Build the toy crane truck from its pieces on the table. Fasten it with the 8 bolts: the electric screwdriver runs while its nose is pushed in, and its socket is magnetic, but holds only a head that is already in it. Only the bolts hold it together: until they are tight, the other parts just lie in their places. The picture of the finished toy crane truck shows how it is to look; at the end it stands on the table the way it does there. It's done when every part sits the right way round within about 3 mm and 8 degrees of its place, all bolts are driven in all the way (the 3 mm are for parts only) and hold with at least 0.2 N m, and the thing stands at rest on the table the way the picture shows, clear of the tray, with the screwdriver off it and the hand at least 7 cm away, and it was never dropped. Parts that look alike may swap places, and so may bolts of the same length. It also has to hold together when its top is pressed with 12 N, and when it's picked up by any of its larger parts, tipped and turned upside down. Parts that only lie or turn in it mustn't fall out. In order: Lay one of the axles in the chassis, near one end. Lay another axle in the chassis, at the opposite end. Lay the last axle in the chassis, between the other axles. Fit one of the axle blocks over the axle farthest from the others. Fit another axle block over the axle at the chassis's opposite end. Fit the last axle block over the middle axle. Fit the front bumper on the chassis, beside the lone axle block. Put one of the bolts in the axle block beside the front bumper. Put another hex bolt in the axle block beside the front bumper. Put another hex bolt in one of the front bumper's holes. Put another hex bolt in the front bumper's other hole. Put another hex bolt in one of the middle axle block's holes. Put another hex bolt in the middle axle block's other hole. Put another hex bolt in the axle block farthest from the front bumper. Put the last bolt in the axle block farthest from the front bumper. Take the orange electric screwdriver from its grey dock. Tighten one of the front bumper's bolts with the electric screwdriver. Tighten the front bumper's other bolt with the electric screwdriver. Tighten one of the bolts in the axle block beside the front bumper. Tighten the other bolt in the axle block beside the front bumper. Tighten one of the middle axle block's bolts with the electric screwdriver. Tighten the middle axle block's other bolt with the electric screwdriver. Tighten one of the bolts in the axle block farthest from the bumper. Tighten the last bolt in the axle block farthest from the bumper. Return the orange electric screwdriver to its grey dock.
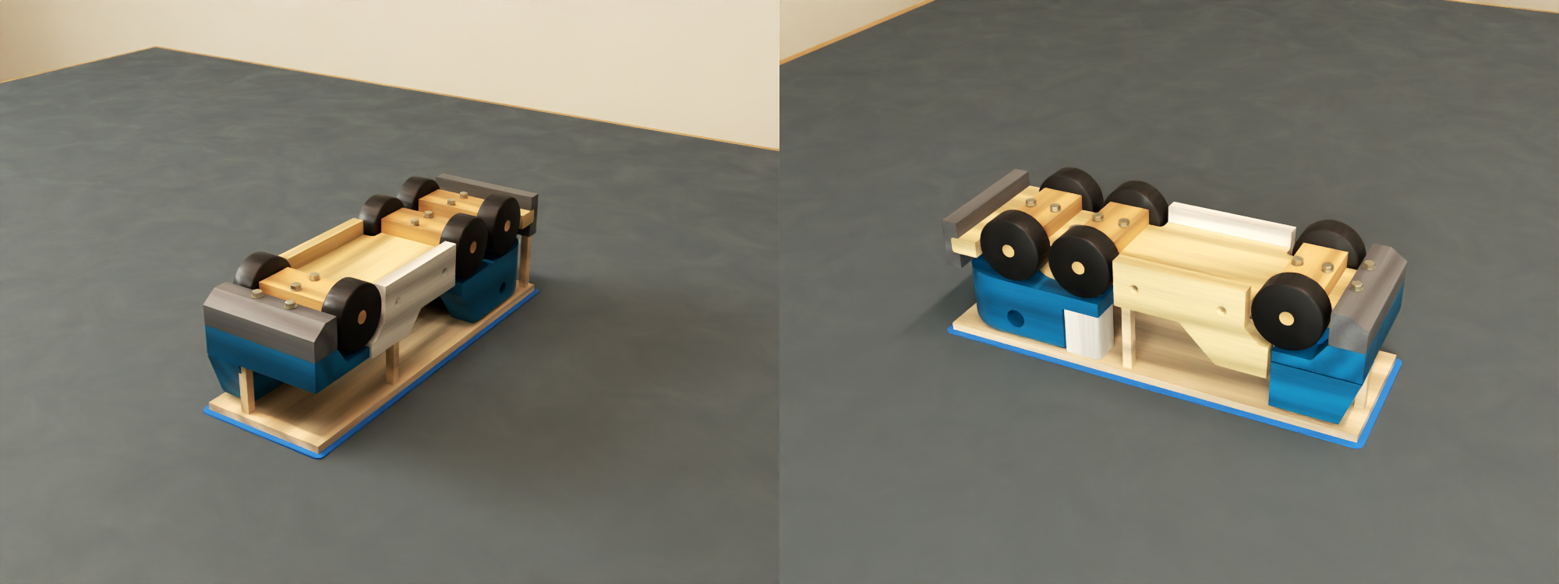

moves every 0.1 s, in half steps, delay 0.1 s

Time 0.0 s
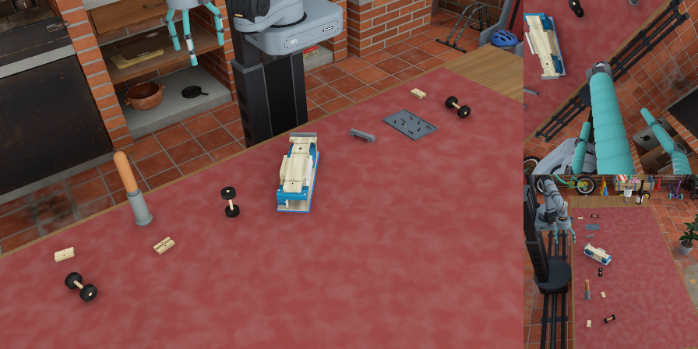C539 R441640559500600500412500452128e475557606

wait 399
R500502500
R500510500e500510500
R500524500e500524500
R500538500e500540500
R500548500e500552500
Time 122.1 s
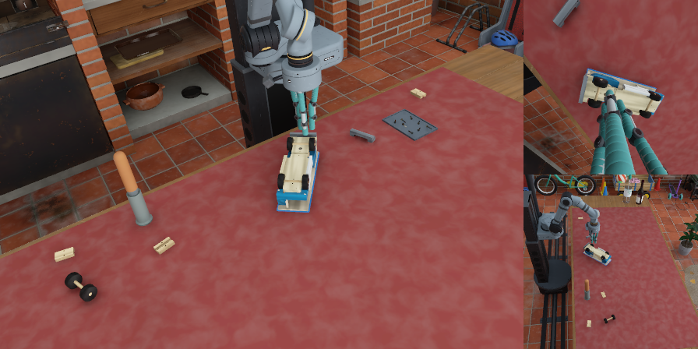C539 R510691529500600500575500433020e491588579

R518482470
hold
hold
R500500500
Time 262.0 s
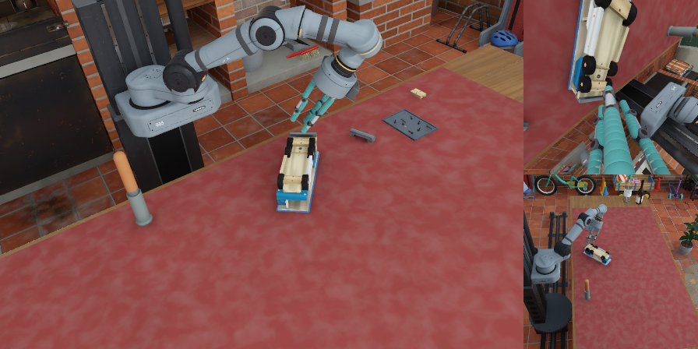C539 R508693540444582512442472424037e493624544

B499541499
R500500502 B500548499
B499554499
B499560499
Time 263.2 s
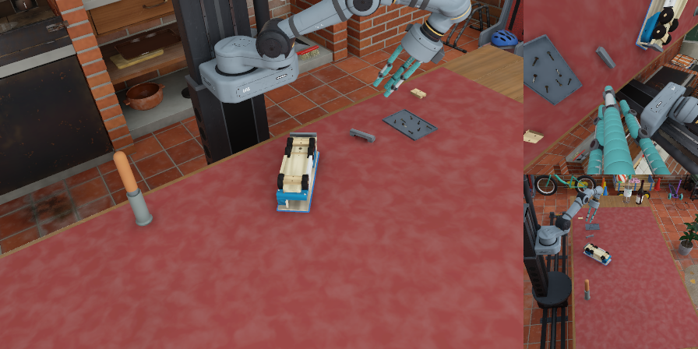C539 R575693576444582512441471424037e557624580

B499546500
B499538500
B500529499
R498500498500500498500 B499520499
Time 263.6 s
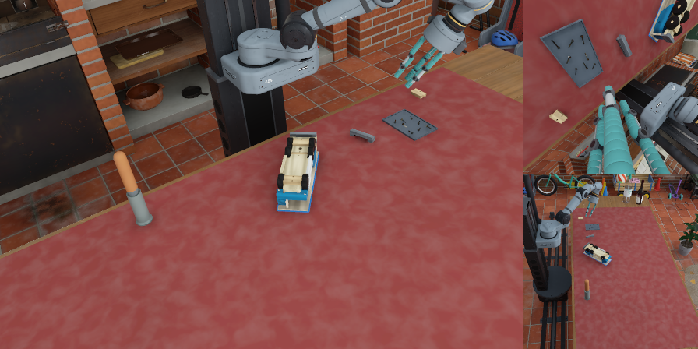C539 R592693585444582512441471424037e575624589

B499511500
hold
hold
R498500496500500500500
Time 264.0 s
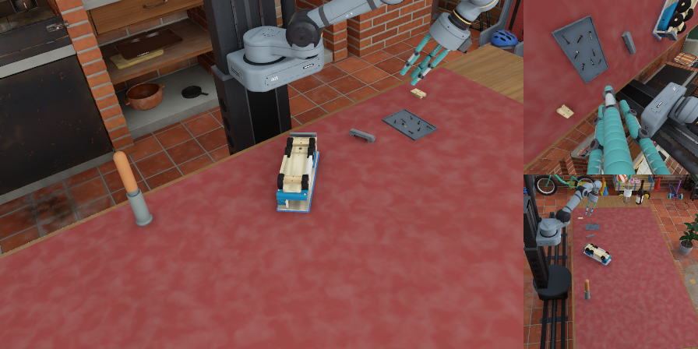C539 R595693587444582512441472424037e580623592

hold
hold
hold
hold
hold
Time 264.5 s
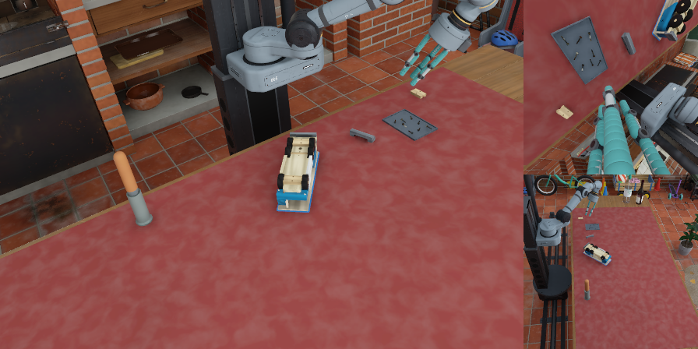C539 R595693587444582512441471424037e580623592

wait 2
R500502502
R506514518498516498500
R513530538498534494505
R517544554498550492500
R523552566498562494503
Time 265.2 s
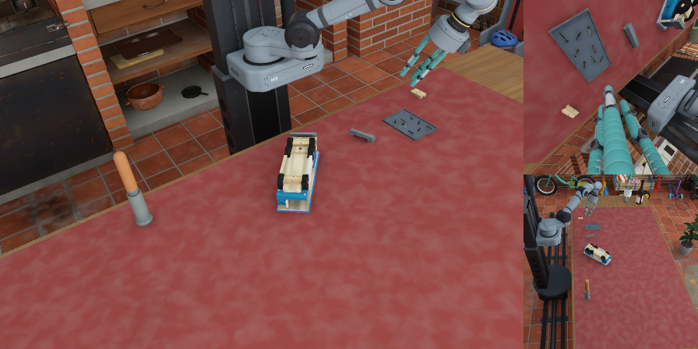C539 R596696591447583518432472432038e579623591

R525554576500568496500
R525554580504570498500
R521546568506560500500
R517536550506548502500
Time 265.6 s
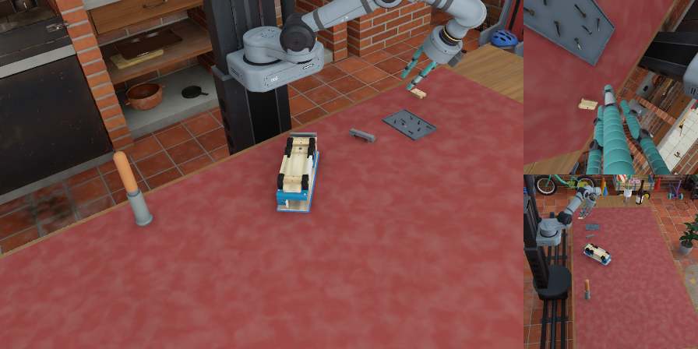C539 R601708607462584539408472472040e575624588

R511522530504530502500
R504508512502512500504
hold
hold
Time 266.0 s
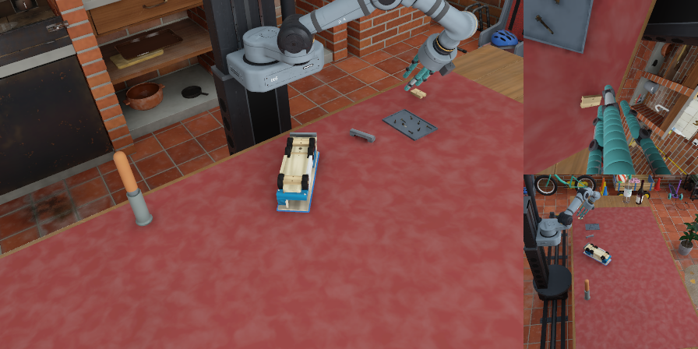C539 R603714614471582549405471493042e574624587

R500498498500500498497
hold
R500500500
R500500502500500500507
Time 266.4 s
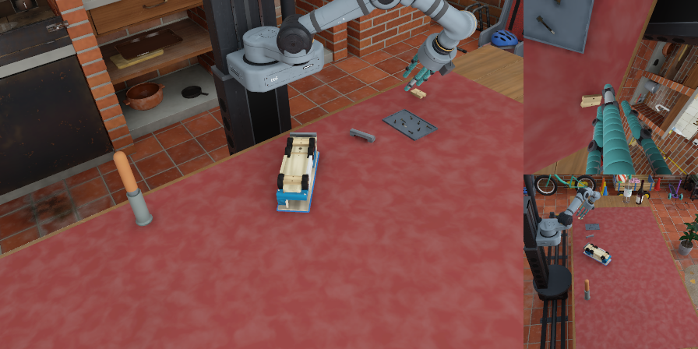C539 R603713614472582549404472493045e573624587

hold
R500500500
R500500500500500500515
hold
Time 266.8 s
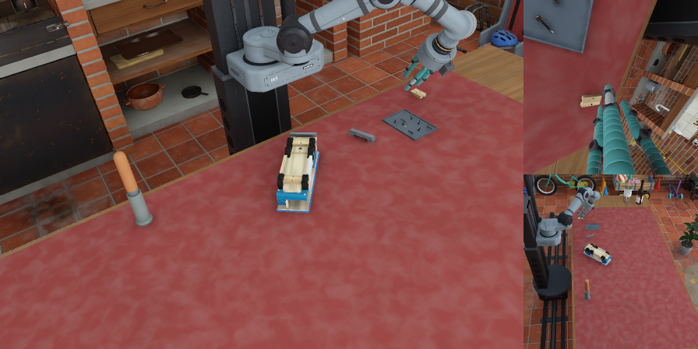C539 R603713614472582549404472493041e573624587

R500500500500500500495
hold
hold
hold
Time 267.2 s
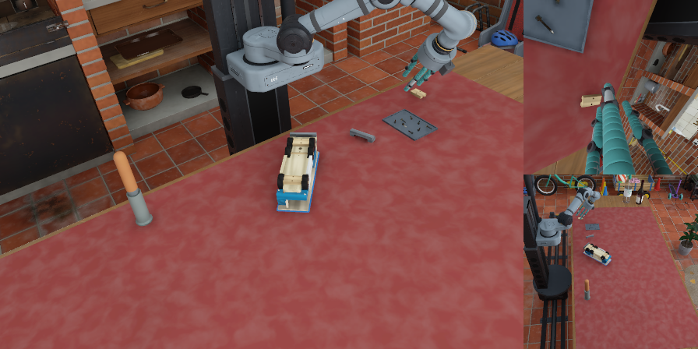C539 R603713614472582549404472493044e573623587

hold
hold
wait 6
R510506502
R526516506500498502500
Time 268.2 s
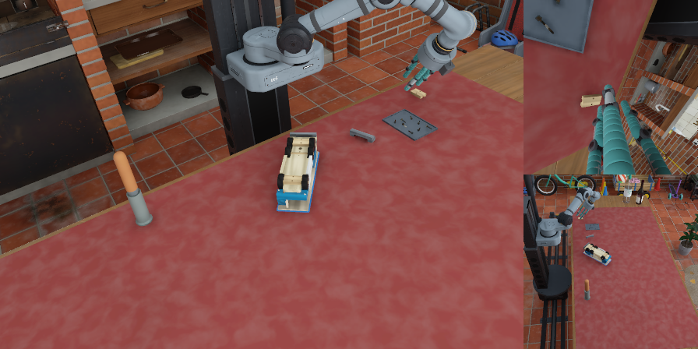C539 R604713614472582549404472493042e573624587

R534526509
R532530509
R520526506
R510520500
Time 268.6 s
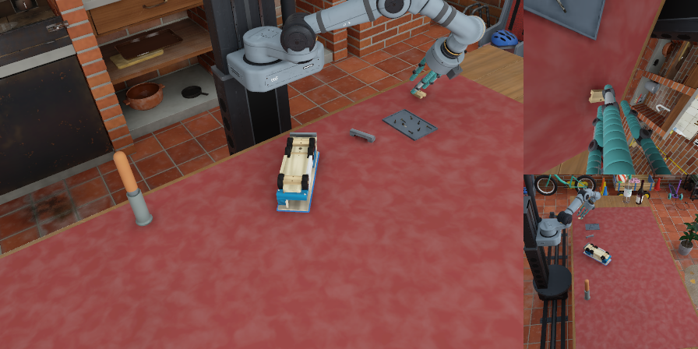C539 R610719616470582549405470492042e579631589

R504518498
R502514498
R500510498
R500506498
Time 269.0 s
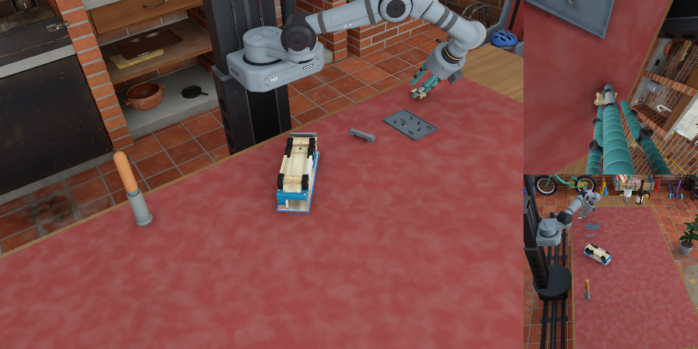C539 R611722615471582549405471492042e581635589

hold
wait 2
R500504498500500500490
R500504498500500500490
R500504498500500502490
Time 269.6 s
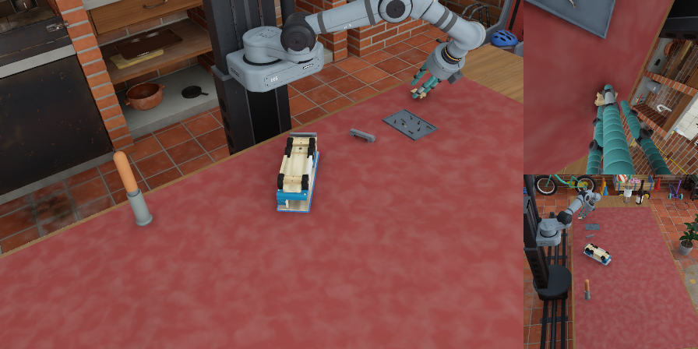C539 R611722615471582549405471492042e581635589

R498502500500500502488
hold
hold
hold
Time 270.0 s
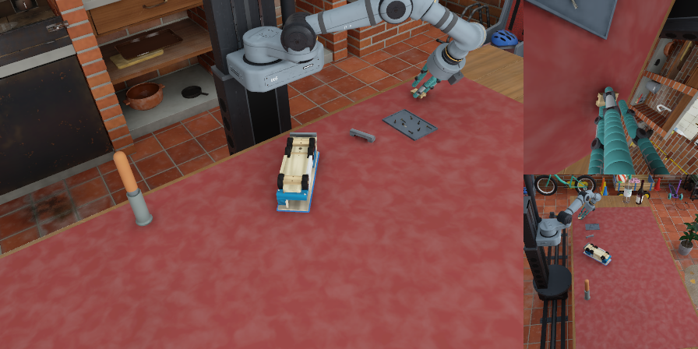C539 R611723615471582549405471492032e581636589

hold
hold
R500500500500500500490
hold
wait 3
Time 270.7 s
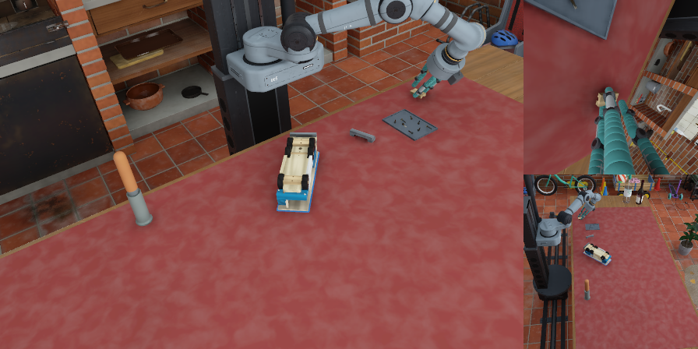C539 R611723615471582549405471492031e581635589

hold
hold
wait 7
R498480500
R496454500
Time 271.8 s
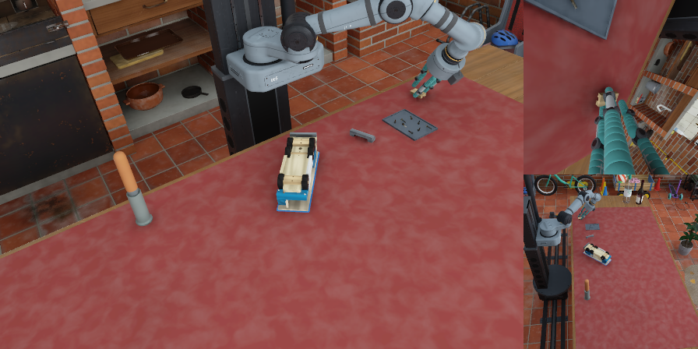C539 R611722615471582549405471492031e581635589

R490430494
R482414486
R465416473500496502500
R449428459500492502500
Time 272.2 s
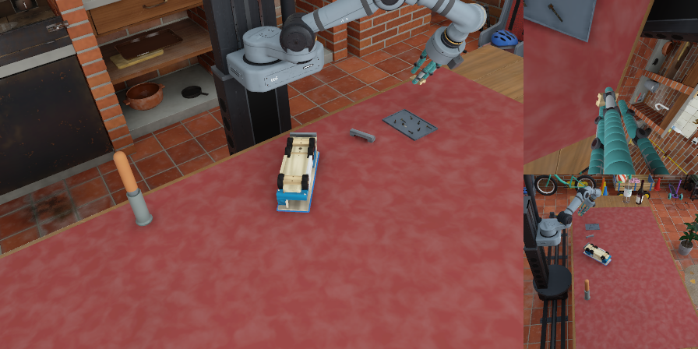C539 R608706613472582549404472492031e576625588

R435448447500486500500
R425464439498482500500
R421480435498482500500
R419490433498480500500
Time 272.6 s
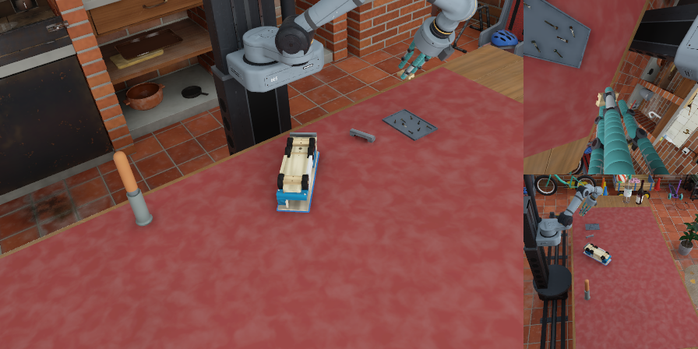C539 R594696601468584545405473483031e566613583

R419496431498480500500
R419498431498480500500
R419498431498480502500e453486471
R417498432498480502500
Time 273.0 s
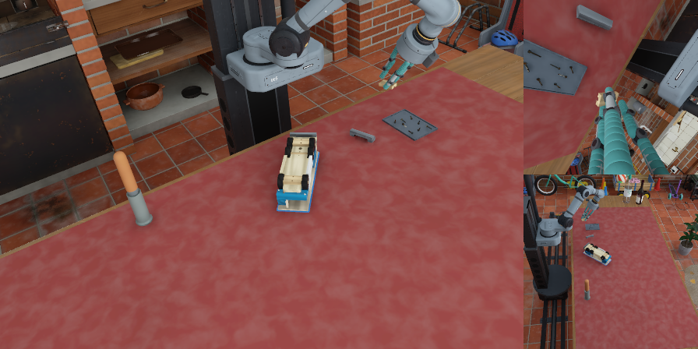C539 R576695586464585539408474471031e555606577

R417500432498478502500
R421500433498478502500
R421500433498480502500
R417500434498480502500
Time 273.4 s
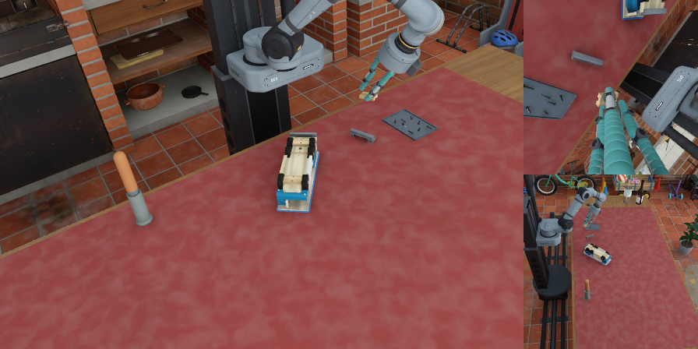C539 R560695574458585533413473459031e545603571

R417502436500480502500
R419502437500480502500
R421502435500480502500
R421500433500480502500
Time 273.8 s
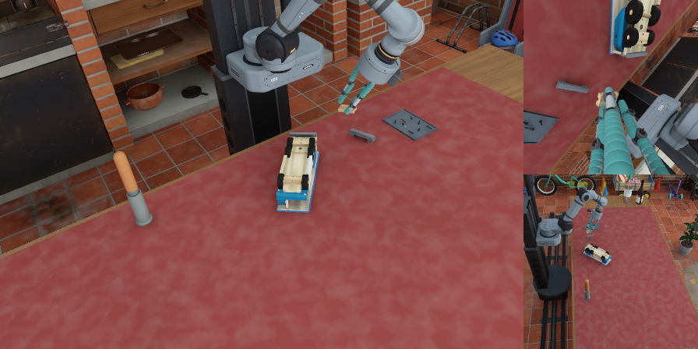C539 R540695558453585525421473445031e535600566

R419500433500480504500
R419502433500480504500
R421502435500480504500
R421500435500482504500
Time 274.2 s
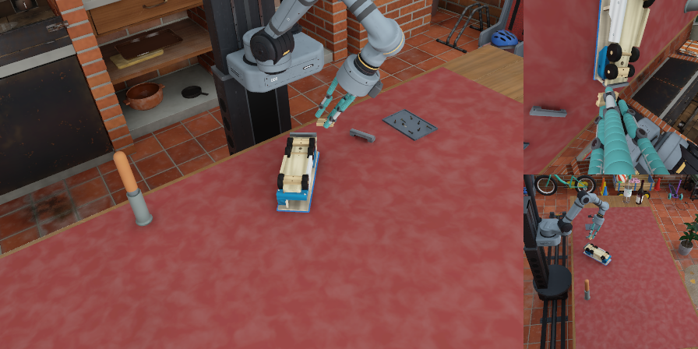C539 R522695543449584518431472434031e526598561

R423498437500482504500
R425500439500482504500
R443512455500486504500
R468526475500492502500
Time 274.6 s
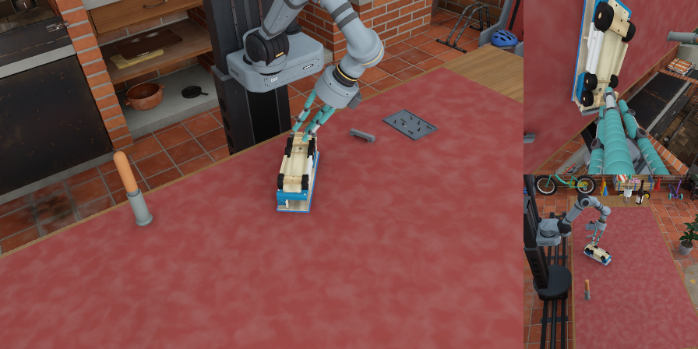C539 R506695530445582512441471425031e517598556

R488524488500496502500
hold
hold
hold
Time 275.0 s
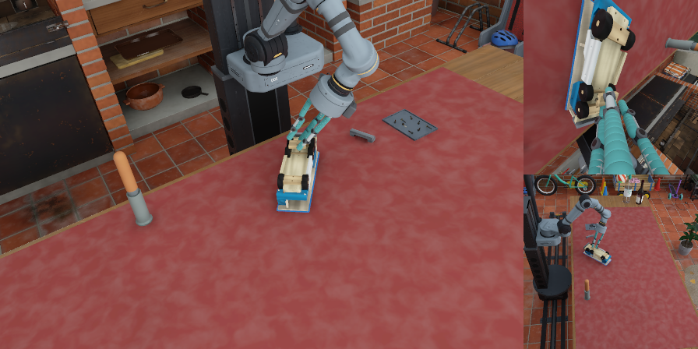C539 R503699527443582511443470423031e516600553

hold
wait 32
R502504500500502500500
R504508498498506498500
R504508498
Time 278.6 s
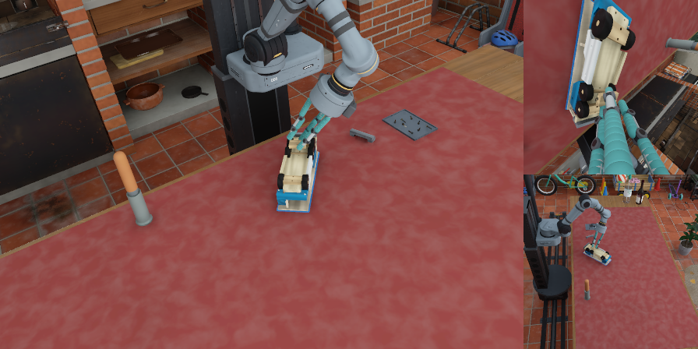C539 R503699527443582511442471424031e516600553

hold
hold
hold
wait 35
R502502500500502500500
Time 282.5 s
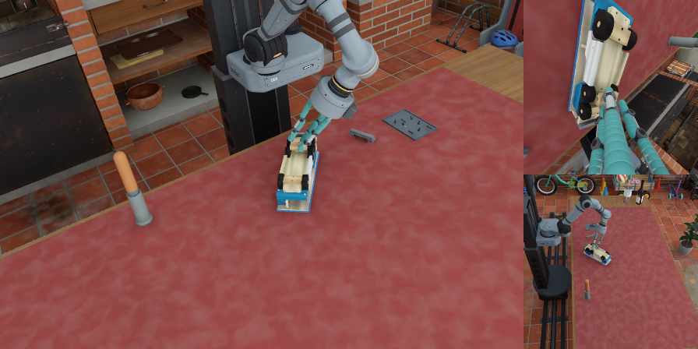C539 R504700527444582512441470425031e516601553

R502504500
R500506500
R500508500
R500512500
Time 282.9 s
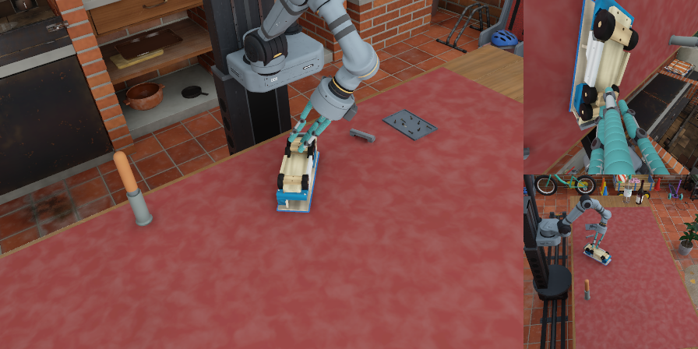C539 R504701527444582512440470426031e517601552

R500516500
R500516500
R500512500
R500508500
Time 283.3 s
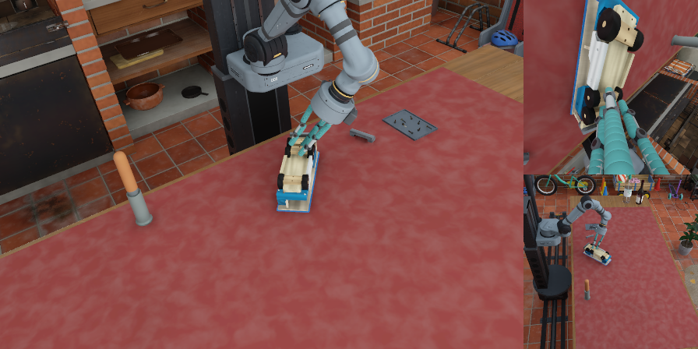C539 R504705527444582512440470426031e518603551

R500506500
hold
hold
hold
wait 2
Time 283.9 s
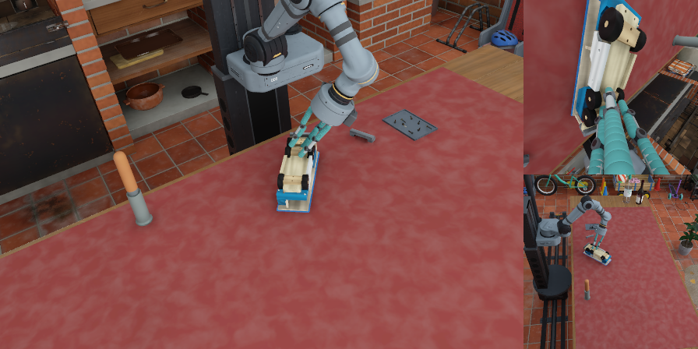C539 R504706527444582512440470426031e518603550

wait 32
R500502500
R498502500502498502500
hold
R500500500500500500500
hold
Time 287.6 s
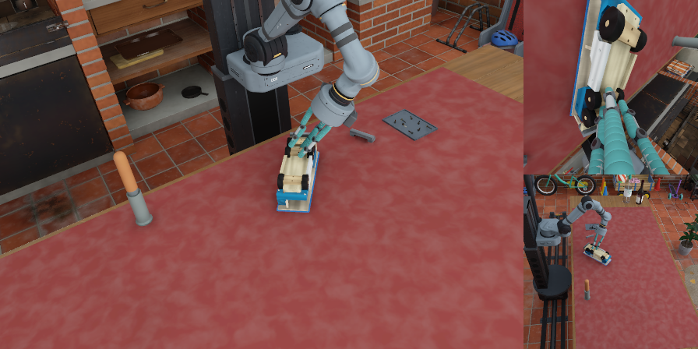C539 R503706527444582512441471425031e519604550

hold
hold
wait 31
R500500500500500500514
R500500500500500500506
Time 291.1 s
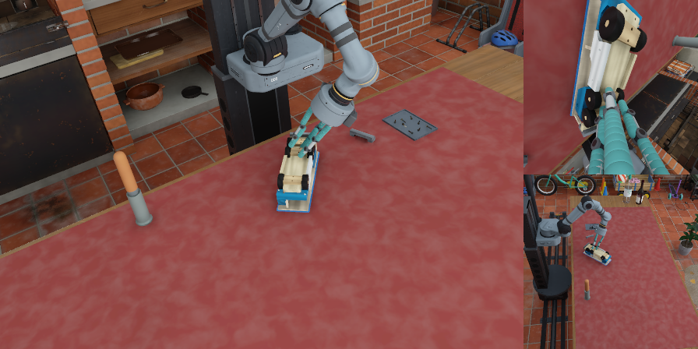C539 R503706527444582512441471425031e518604550

hold
hold
hold
hold
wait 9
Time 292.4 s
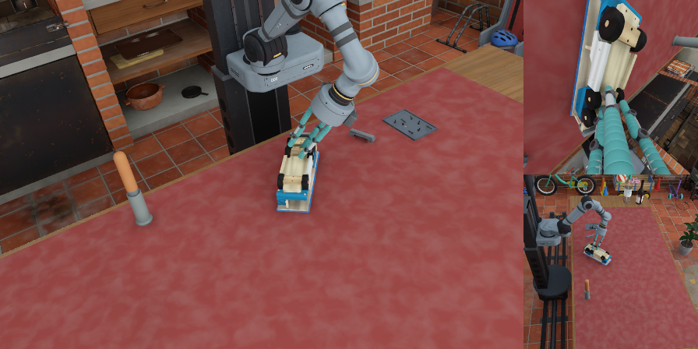C539 R503706527444582512441471425037e518604550

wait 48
R500492500
R500470500
R510452506498500498507
R530450521498500492500
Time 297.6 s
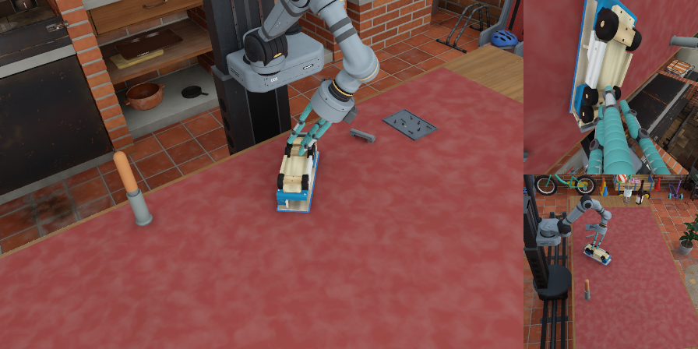C539 R504701527444582512440471425037e517602551

R551462537498498484520
R563478549496498480500
R569490553494500476517e483474548
R571496551494500474500
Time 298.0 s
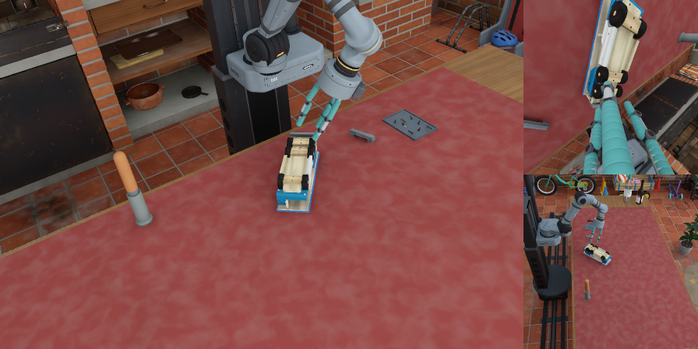C539 R516694536455589508438476425058e515594561

R569500549494498474520
R573502551494498474500
R575504553495500472519
R575508555495500472500
